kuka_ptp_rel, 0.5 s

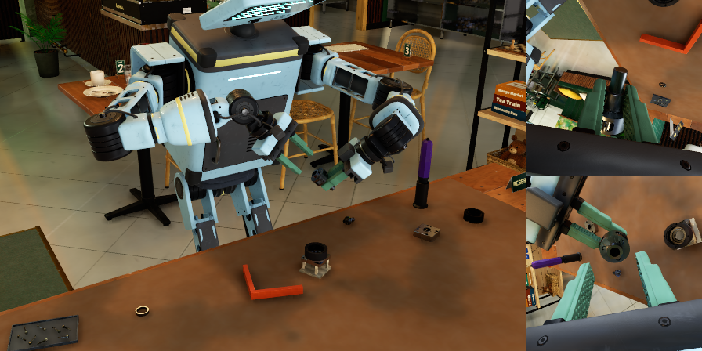R joints 99 46 -75 119 87 -56 65, 462 -57 319, 24 66 -71, 21 -75 -63, 46. L joints 99 17 -81 65 126 -90 110, 485 5 255, -52 -51 -68, 81 -54 -22, 20. Torso joints 466. Camera 1559 -826 870, -78 47 -40, 52 86 -1

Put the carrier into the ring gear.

L: PTP_REL {A1 -0.12, A2 -0.04, A3 0.16, A4 -0.21, A5 0.26, A6 0.04, A7 0.35}
L: GRIP(0.0)
